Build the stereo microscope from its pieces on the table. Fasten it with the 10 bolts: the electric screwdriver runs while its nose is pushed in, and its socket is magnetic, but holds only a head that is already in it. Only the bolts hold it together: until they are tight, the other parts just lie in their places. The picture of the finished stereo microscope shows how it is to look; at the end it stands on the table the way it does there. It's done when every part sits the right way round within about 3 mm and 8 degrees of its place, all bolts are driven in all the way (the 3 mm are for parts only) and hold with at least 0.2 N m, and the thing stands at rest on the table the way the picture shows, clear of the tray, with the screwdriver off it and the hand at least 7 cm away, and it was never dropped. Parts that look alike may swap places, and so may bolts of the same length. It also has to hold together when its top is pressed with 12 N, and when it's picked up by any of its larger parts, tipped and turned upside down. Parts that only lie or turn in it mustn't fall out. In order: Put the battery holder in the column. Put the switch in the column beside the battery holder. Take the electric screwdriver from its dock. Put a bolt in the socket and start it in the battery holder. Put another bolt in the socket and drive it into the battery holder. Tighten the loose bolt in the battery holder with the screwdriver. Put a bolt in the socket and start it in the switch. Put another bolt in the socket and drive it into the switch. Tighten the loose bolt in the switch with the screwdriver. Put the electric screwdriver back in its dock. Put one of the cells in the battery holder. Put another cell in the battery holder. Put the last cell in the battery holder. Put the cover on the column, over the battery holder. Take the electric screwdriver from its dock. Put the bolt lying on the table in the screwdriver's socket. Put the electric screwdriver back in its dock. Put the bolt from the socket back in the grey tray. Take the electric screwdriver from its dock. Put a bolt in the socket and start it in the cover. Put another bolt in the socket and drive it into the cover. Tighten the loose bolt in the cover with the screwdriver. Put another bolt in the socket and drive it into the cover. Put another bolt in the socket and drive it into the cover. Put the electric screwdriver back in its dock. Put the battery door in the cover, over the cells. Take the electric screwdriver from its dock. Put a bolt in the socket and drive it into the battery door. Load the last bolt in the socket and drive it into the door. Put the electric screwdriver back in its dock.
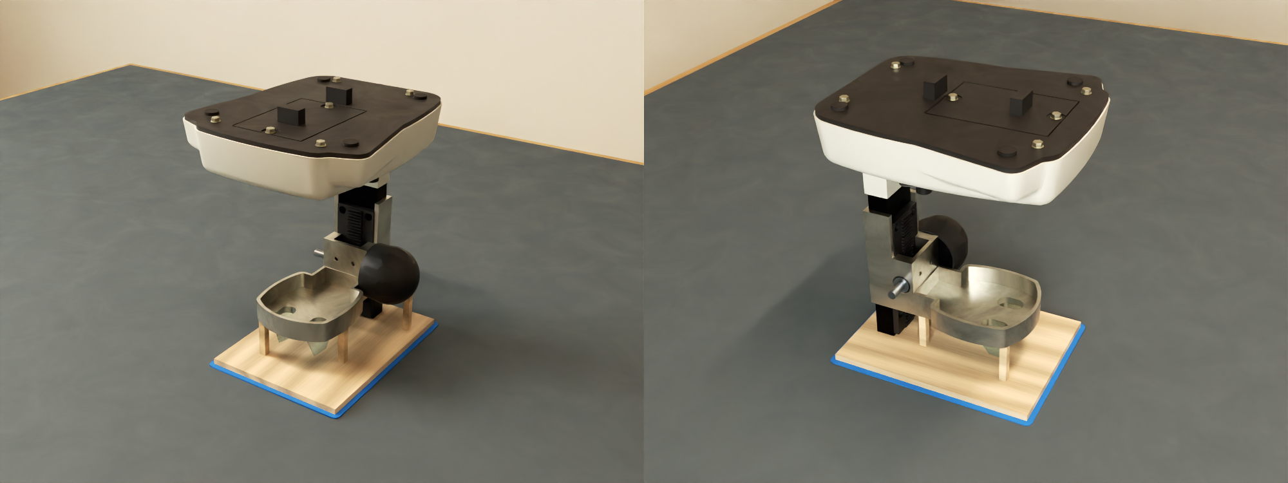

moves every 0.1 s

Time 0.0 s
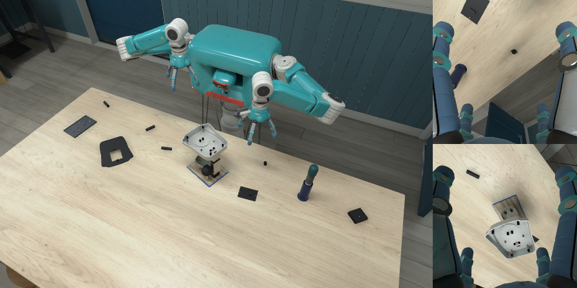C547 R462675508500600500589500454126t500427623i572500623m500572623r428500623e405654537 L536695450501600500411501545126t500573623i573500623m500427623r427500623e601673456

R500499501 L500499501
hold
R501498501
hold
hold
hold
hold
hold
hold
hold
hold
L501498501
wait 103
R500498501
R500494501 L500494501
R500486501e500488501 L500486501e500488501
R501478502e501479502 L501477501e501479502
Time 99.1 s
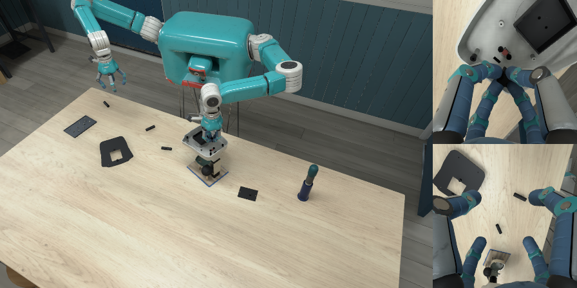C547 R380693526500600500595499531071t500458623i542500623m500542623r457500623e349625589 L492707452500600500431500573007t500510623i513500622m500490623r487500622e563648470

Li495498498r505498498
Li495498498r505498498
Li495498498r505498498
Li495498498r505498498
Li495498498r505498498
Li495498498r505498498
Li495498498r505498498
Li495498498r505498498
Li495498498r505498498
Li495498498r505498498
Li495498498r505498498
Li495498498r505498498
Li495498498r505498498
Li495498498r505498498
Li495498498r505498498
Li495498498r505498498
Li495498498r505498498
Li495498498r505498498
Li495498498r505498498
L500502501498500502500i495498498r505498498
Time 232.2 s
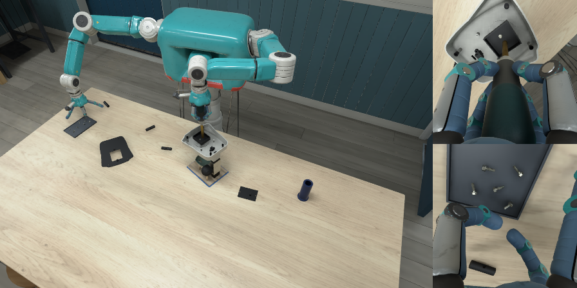C547 R316759552500600501454499589012t500487611i592500612m500512611r404500608e340655597 L482688466500600500420500560022t500520622i517500623m500484623r482500623e554639471

Lt502477487m509532477
L501504500t502477487m509532477
Lt502477487m509532477
Lt502477487i469500479m509532476
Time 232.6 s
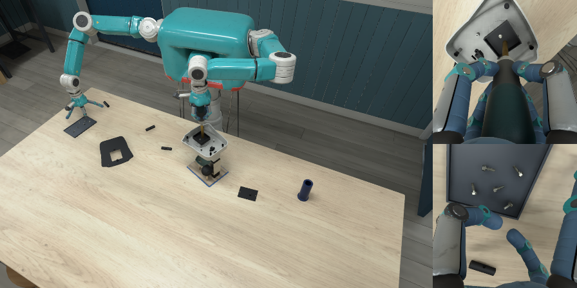C547 R316759552500600501454499589012t500487611i592500612m500512611r404500608e340655597 L482688466500600500420500560022t500520622i517500623m500484623r482500623e554639471

Lt502477487m509532476
Lt502477487m509532477
L500504501t502477487m509532477
Lt502477487m509532477
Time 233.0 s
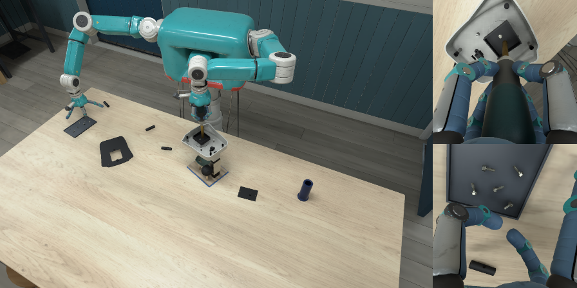C547 R316759552500600501454499589012t500487611i592500612m500512611r404500608e340655597 L482688466500600500420500560022t500520622i517500623m500484623r482500623e554639471

L501504501t502477487i470500480m509532477
Lt502477487m509532477
Lt502477487m509532477
Lt502477487i469500479m509532476
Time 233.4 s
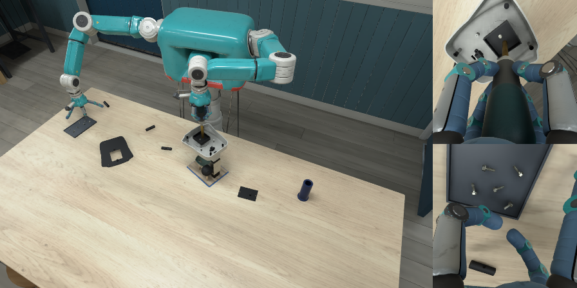C547 R316759552500600501454499589012t500487611i592500612m500512611r404500608e340655597 L482689466500600500420500560022t500520622i517500623m500484623r482500623e554639471

L500504500t502477487m509532476
Lt502477487m509532477
L501504501t502477487m509532476
L501504501t502477487m509532476
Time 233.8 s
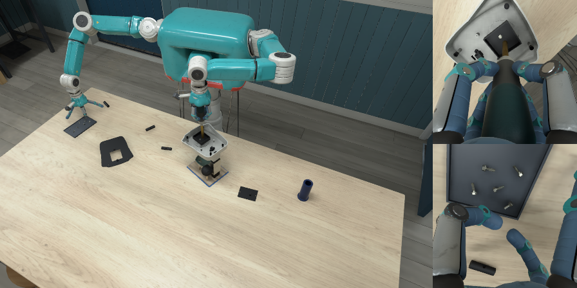C547 R316759552500600501454499589012t500487611i592500612m500512611r404500608e340655597 L482689466500600500420500560022t500520622i517500623m500484623r482500623e554639471

Lt502477487i470500480m509532477
Lt502477487m509532477
Lt502477487m509532477
Lt502477487i469500479m509532477
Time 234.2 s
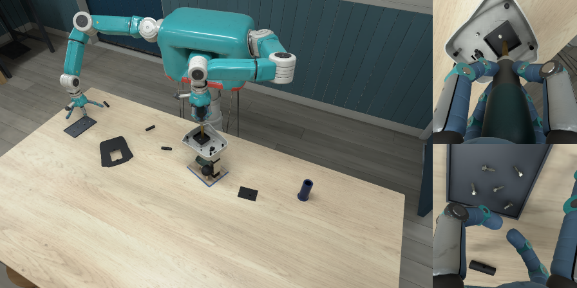C547 R316759552500600501454499589012t500487611i592500612m500512611r404500608e340655597 L482689466500600500420500560022t500520622i517500623m500484623r482500623e554639471

L500505501t502477487m509532477
Lt502477487i470500480m509532476
L501504500t502477487m509532477
L501504500t502477487m509532476
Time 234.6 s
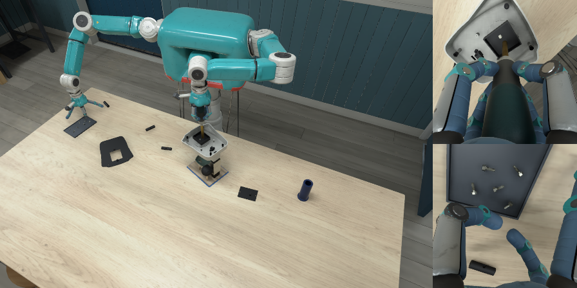C547 R316759552500600501454499589012t500487611i592500612m500512611r404500608e340655597 L482689466500600500420500560022t500520622i517500623m500484623r482500623e554639471

Lt502477487m509532477
Lt502477487m509532477
Lt502477487m509532477
Lt502477487m509532477
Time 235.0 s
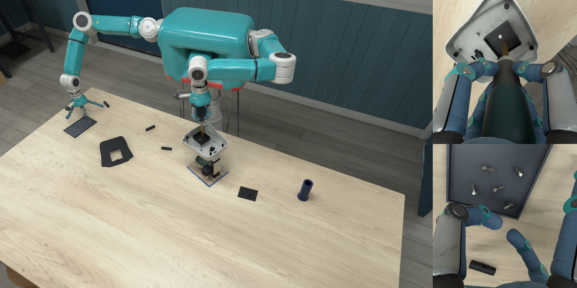C547 R316759552500600501454499589012t500487611i592500612m500512611r404500608e340655597 L482689466500600500420500560022t500520622i517500623m500484623r482500623e554639471

Lt502477487m509532477
Lt502477487m509532477
Lt502477487m509532477
Lt502477487m509532477
L500502501t502477487m509532477
L501498501t502477487m509532477
L500494501t502477487m509532477
L500490500t502477487m509532477
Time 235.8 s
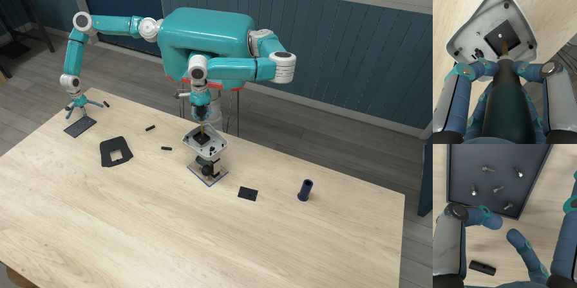C547 R316759552500600501454499589012t500487611i592500612m500512611r404500608e340655597 L482688466500600500420500560022t500520623i518500623m500484623r482500623e554638471

L497489498t502477487m509532477
L492489495t502477487i469500479m509532477
L492494496t502477487m509532477
L496497498t502477486m509532476
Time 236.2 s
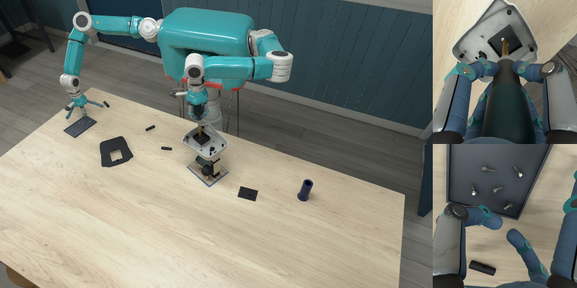C547 R315759552500600501454499589012t500487611i592500612m500512611r404500608e340655597 L479685464500600501420500561022t500520623i517500623m500484623r482500623e551637471

Lt502477486m509532476
Lt502477486m509532476
L500497501t502477487m509532477
Lt502477487m509532477
Lt502477486m509532476
Lt502477486m509532476
Lt502477486m509532476
Lt502477486m509532476
Lt502477486m509532476
Lt502477486m509532476
Lt502477486m509532476
Lt502477486m509532476
Lt502477486m509532476
Lt502477486m509532476
Lt502477486m509532476
Lt502477486m509532476
Lt502477486m509532476
Lt502477487m509532477
Lt502477487m509532477
Lt502477486m509532476
Lt502477486m509532476
Lt502477486m509532476
Lt502477487m509532477
L500499499t502477487m509532477
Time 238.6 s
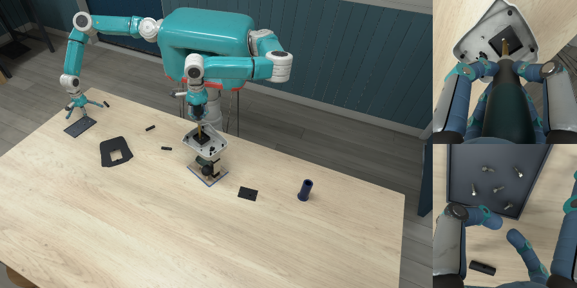C547 R315759552500600501454499589012t500487611i592500612m500512611r404500608e340655597 L479685463500600501420500561022t500520622i517500623m500484623r482500623e551637471

L499500498t502477486m509532476
L499502499t502477486m509532476
L499502500t502477486m509532476
L500501500t502477487m509532477
